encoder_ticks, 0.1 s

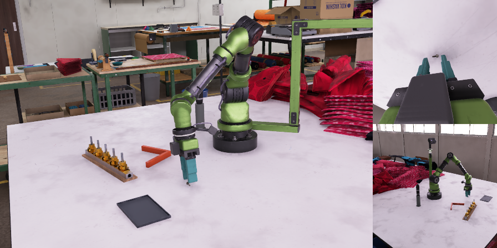R joints -33 39 -53 118 41 57 -22, 379 -38 27, 8 12 -99, -74 -66 -14, 32. Camera 1450 399 540, -89 -36 -29, -37 93 -4
1671,2497,1443,3386,2511,2696,1801,32

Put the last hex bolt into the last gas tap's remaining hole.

1757,2472,1477,3428,2645,2726,1784,24
